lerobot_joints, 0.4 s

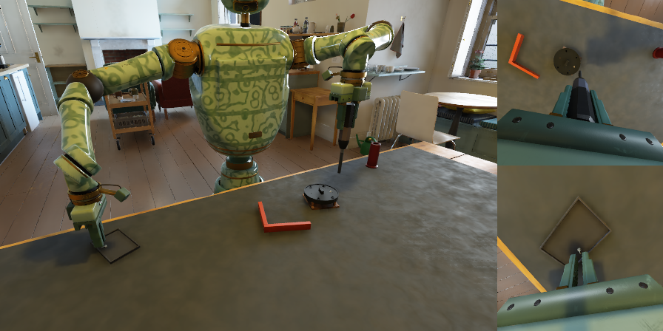R joints 48 78 -66 77 107 -74 122, 392 -584 789, 0 -1 -100, 97 -23 0, 10. L joints 113 30 -104 98 133 -99 95, 489 121 1017, -1 0 -100, 2 100 0, 32. Torso joints 311. Base. Camera 1074 -507 1252, -81 42 -41, 46 89 -1
{"right_j1.pos": 47.8, "right_j2.pos": 78.4, "right_j3.pos": -65.9, "right_j4.pos": 77.1, "right_j5.pos": 106.7, "right_j6.pos": -74.4, "right_j7.pos": 121.8, "right_grip.pos": 9, "left_j1.pos": 113.2, "left_j2.pos": 29.6, "left_j3.pos": -103.6, "left_j4.pos": 98.1, "left_j5.pos": 133.2, "left_j6.pos": -99.3, "left_j7.pos": 95.3, "left_grip.pos": 29, "t1.pos": 310.9, "forward.pos": 0.0, "left.pos": 0.0, "turn_left.pos": 0.0}

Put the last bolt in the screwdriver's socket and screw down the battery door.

{"right_j1.pos": 47.8, "right_j2.pos": 77.8, "right_j3.pos": -66.0, "right_j4.pos": 79.1, "right_j5.pos": 105.3, "right_j6.pos": -74.6, "right_j7.pos": 122.4, "right_grip.pos": 9, "left_j1.pos": 113.4, "left_j2.pos": 29.6, "left_j3.pos": -103.6, "left_j4.pos": 98.1, "left_j5.pos": 133.3, "left_j6.pos": -99.4, "left_j7.pos": 95.4, "left_grip.pos": 0, "t1.pos": 311.0, "forward.pos": 0.0, "left.pos": 0.0, "turn_left.pos": 0.0}
